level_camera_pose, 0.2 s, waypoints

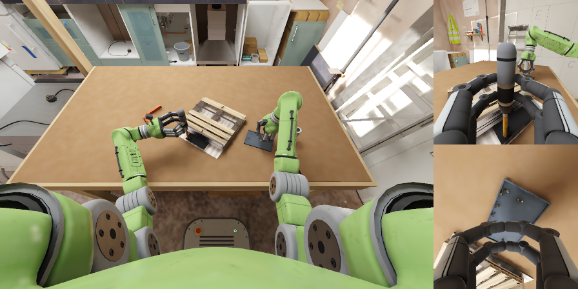R 233 634 451, -16 98 11, 10 12 -99, 0, tips 18 -6 129, 18 5 129, -18 7 130, -18 -7 130. L -155 525 448, 94 2 35, 35 1 -94, 23, tips 18 20 145, 18 -19 146, -18 -19 146, -18 20 146. Base. Head 0 58. Camera 1440, 0 85 53, 100 0 0
R558659363484598511510512401000t500500500i500500500m500500500r500500500 L461631362594502535535501406023t500500500i500500500m500500500r500500500 B500500500 E500500

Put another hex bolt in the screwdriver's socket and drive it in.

R557654363464591521497522402000t500506496i500490494m500489493r500511493 L461628362594501535535501406008t500470484i501543474m500542475r501456472
